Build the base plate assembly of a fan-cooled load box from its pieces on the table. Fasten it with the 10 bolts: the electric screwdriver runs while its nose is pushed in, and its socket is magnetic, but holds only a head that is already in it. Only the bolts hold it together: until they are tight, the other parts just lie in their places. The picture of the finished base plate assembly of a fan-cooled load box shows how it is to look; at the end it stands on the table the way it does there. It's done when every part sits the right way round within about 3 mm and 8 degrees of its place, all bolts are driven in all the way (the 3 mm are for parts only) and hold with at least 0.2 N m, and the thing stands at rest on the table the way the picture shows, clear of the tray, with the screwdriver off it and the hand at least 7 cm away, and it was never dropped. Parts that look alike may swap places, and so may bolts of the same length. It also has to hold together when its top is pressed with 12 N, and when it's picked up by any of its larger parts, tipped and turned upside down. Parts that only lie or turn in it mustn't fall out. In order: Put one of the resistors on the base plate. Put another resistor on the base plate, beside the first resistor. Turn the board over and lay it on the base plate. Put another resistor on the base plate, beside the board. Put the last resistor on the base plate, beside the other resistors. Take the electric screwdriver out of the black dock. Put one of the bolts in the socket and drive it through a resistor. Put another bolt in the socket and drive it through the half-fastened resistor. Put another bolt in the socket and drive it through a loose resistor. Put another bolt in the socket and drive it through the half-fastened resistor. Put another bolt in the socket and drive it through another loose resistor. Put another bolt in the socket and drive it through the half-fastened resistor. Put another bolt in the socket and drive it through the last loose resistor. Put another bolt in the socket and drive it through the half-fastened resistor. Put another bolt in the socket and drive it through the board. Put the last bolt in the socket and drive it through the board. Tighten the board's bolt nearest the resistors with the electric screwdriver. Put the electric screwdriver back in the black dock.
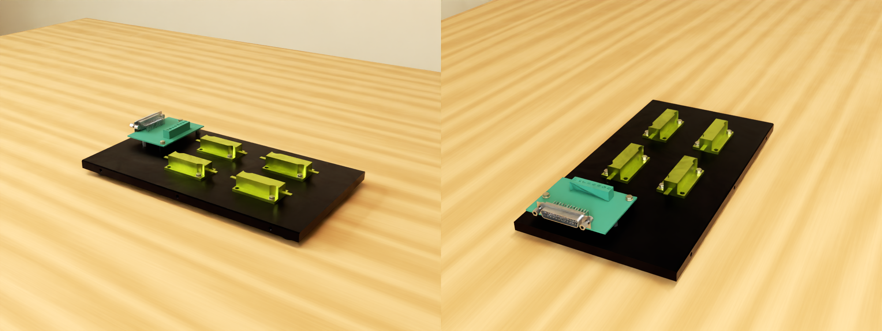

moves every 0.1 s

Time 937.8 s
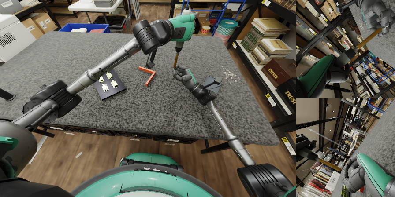C557 R529589348404474510511497599000t518540606i519553607m506545563r490543556l478542551e583597236 L532545362517505598402490518000t534436603i520460566m506461566r490465561l478467558e428568291

R501500498500481500500 Lm500493493
R501500499500480500500
R501500500500486500500
hold
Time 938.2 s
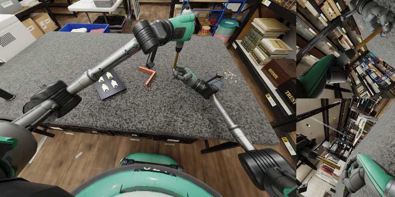C557 R530590346404474487487497599000t518540606i519553607m506545563r490543556l478542551e585592246 L532545362517505598402490518000t534436603i520460566m506462566r490465561l478467558e428568291

hold
hold
R500499500
hold
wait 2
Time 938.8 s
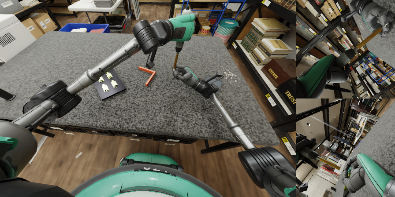C557 R530590346404474486486497599000t518540606i519553607m506545563r490543556l478542551e585592246 L532545362517505598402490518000t534436603i520460566m506462566r490465561l478467558e428568291

hold
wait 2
Ri500497499
hold
hold
